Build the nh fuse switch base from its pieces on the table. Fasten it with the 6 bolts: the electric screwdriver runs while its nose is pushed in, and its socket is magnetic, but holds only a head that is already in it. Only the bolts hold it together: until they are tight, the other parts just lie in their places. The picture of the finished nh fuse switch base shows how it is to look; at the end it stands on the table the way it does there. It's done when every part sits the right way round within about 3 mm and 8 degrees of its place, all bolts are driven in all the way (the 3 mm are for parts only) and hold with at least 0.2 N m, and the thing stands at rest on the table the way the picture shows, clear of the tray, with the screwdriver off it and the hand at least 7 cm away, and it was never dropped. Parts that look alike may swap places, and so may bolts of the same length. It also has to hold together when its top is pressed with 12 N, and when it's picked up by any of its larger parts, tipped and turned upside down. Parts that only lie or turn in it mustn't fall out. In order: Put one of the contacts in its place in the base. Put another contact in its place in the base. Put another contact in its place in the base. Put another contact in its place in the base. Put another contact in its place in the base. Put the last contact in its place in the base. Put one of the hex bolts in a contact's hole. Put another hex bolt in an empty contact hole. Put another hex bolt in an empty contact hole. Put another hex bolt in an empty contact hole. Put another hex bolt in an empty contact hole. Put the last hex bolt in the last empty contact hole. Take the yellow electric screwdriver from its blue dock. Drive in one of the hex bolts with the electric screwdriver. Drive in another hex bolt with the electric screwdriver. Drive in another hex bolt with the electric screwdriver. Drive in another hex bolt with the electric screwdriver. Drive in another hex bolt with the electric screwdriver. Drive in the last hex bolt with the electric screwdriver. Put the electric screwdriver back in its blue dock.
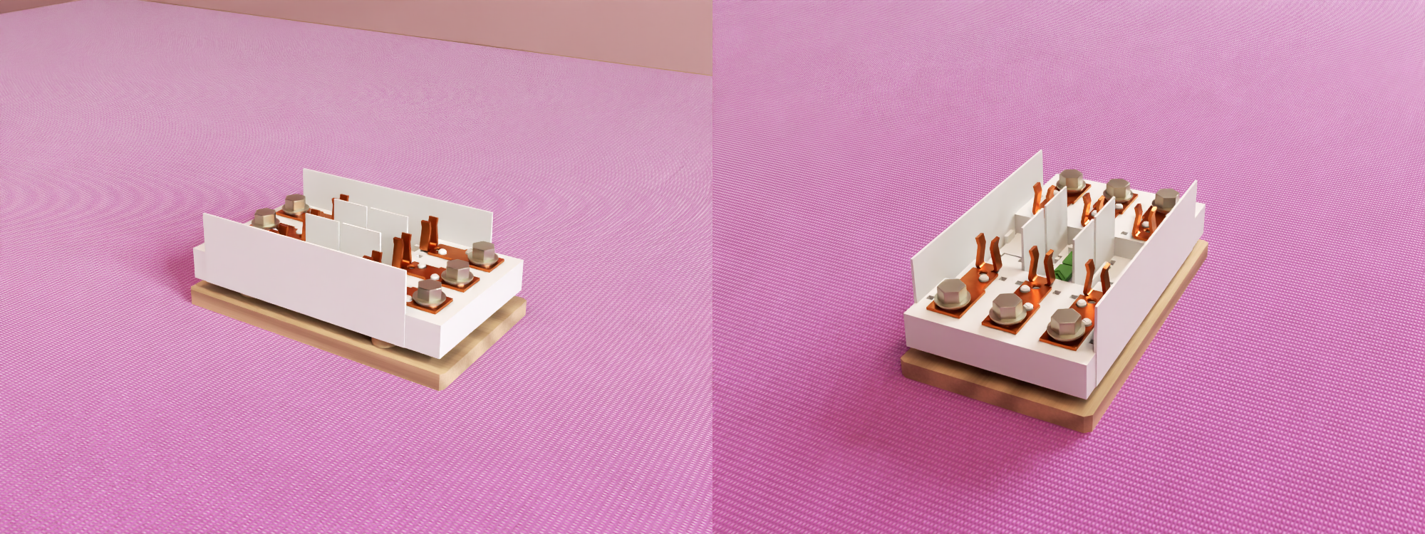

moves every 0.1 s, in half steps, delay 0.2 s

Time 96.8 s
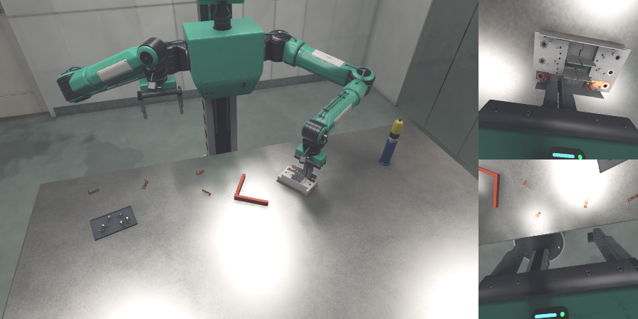C541 R442656488500600501403500475110e362641514 L573729488500600500423500564004e629663561

R504504500502502498495 L500496502
R510518495508506497500e500496500 L500492502
R519540487514512495483e500490500 L500484502
R529562478525520490500e506498494 L500474502
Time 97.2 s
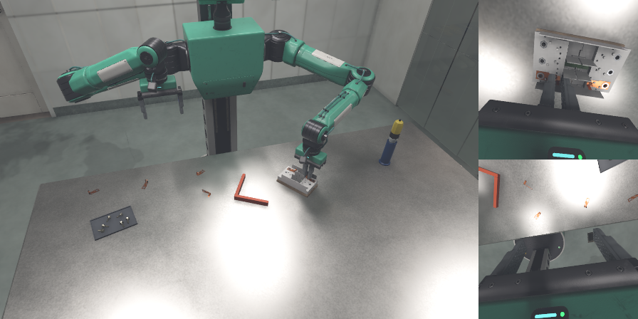C541 R442656488500600501403501475109e362641514 L573729488501600500423500564011e629663561

R536578472531524488487 L500468502
R538586468535526488500 L502466504
R540586469535526490487e530540474 L511462515
R540588469535526490500 L526458538
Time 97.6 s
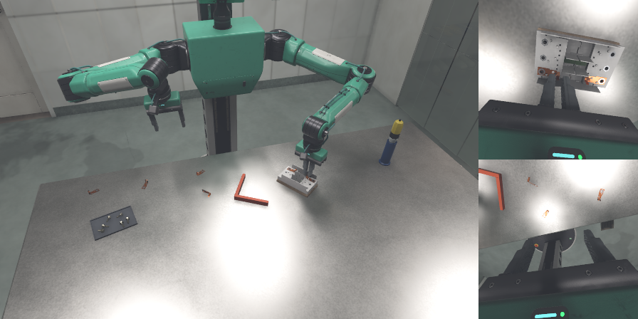C541 R447668484507598517401509489079e363642512 L573724488500600500423500564011e629661561

R540586471535524492487 L542460563
R540586469536524494500 L551466579
R540586467538522496487 L557470584
R540584469538522498500e558548468 L559472586
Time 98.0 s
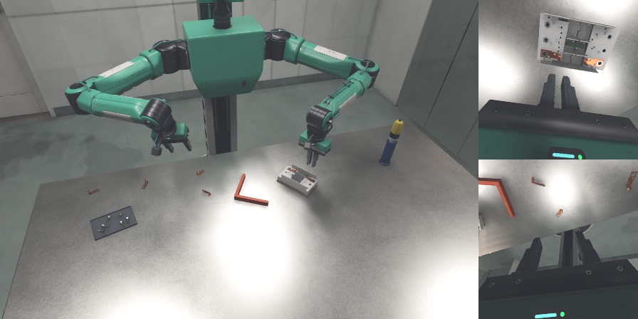C541 R457689475520588543402516513053e372654506 L579715497501600500423501564011e637656573

R540584469538522498487 L559474586
R540586469540520501500 L560474590
R538584470538518500490 L558472588
R536582474534516502500 L558472588
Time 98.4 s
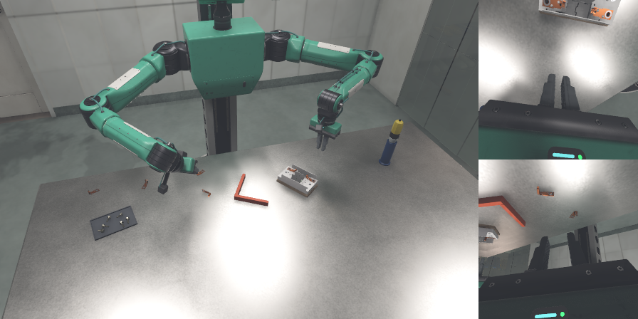C541 R464705469528575560405511530027e381662501 L589711512501600500423501564011e644655588

R527566480526512502500 L555474584502500502500
R515548489516506501500 L553474580
R506526496506502500500 L544478569
R500512502 L529486550
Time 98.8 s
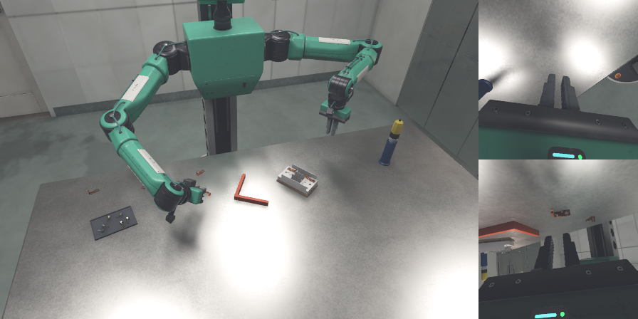C541 R472723462536557574410500543017e399675496 L603705532500600500423500564011e649651616

R498502502500500500503 L516492527
hold
R498498500498500500495 L500498502
hold
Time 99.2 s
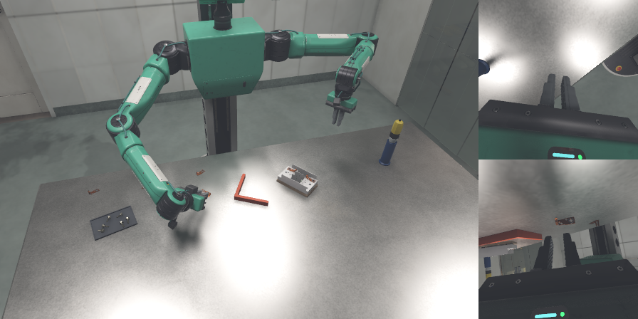C541 R472726462536555575410499543020e400676496 L609702541499600500423500564011e649650625

hold
hold
hold
hold
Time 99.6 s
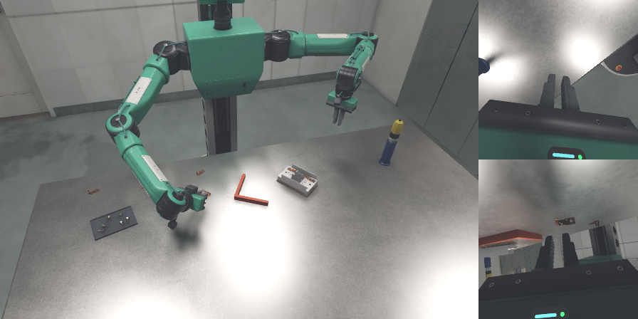C541 R472726462536556575410500543015e400675496 L609702541499600500423499564011e649650625

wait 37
R500500504
R503502510
R507508518500502500500
R510512525502504498500
R512516529
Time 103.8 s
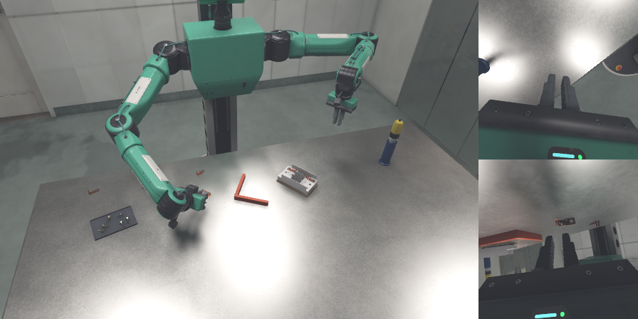C541 R473726463536556575410500543015e399676496 L609702541499600500423499564011e649650625

R514520531500502500500e492508505
R512520525500502500500
R505522514
R500522506
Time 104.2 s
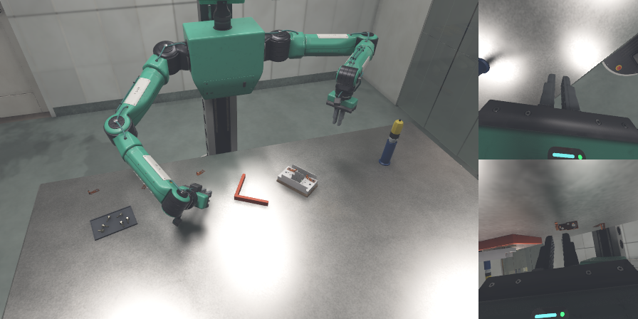C541 R476731469538556574411499545015e396678498 L609702541499600500423499564011e649650625

R498518502
R500510502
R500504502
hold
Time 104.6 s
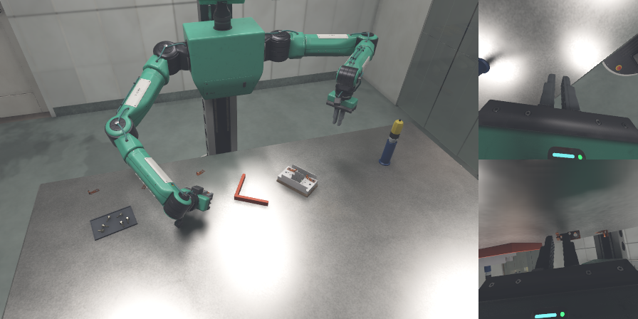C541 R476735470538555574411500546015e397680498 L609702541499600500423499564011e649650625

hold
R498498500498502500497
hold
R498498502500500500497
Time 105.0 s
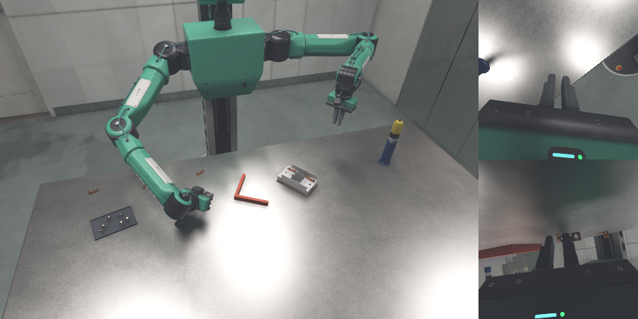C541 R476735470538555574411500546012e397680498 L609702541499600500423499564011e649650625

hold
R498498502500500500497
hold
hold
